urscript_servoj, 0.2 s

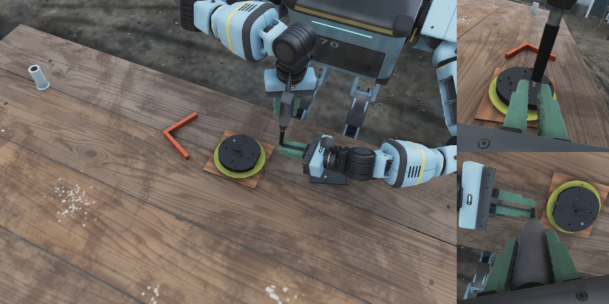R joints 137 18 -84 92 -73 100 48, 482 -39 293, 0 0 -100, 48 -88 0, 31. L joints 81 36 -65 103 117 -37 -59, 481 -29 140, 0 -97 -23, -100 0 0, 12. Torso joints 369. Base. Camera 1141 148 1068, -51 -27 -82, -44 90 -3
servoj([2.3856, 0.3079, -1.4694, 1.5978, -1.2806, 1.7476, 0.8311]) # right
rq_move(183) # right
servoj([1.4067, 0.6206, -1.1388, 1.8039, 2.0393, -0.6372, -1.0339]) # left
rq_move(228) # left
set_torso([0.369])
set_base([0.000, 0.000, 0.0000])

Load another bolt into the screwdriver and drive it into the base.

servoj([2.3903, 0.3138, -1.4656, 1.5970, -1.2760, 1.7545, 0.8267]) # right
rq_move(254) # right
servoj([1.4104, 0.6272, -1.1395, 1.8083, 2.0362, -0.6400, -1.0294]) # left
